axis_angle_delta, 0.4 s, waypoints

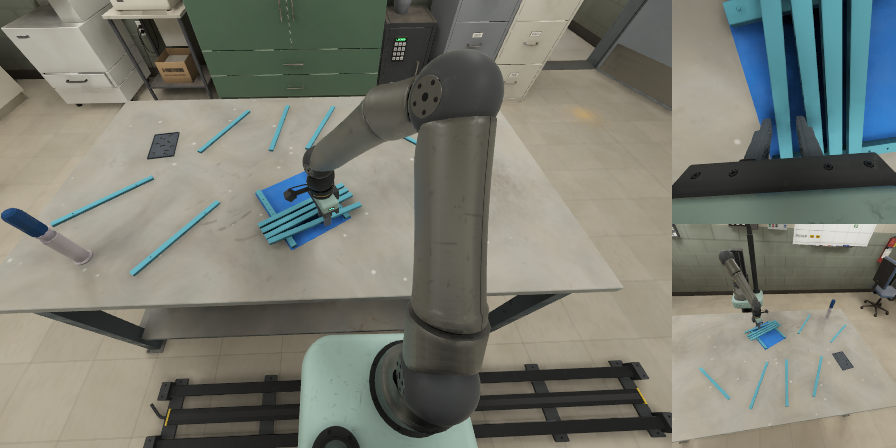R 484 175 25, 1 -2 -100, 89 45 0, 30. Base. Camera 5 149 671, 57 -1 -82, -2 -100 0

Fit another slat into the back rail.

position: 0.0 -0.1 0.7; rotation: 0.52 -0.79 0.34 17.4
base: 0.0 0.0 0.0
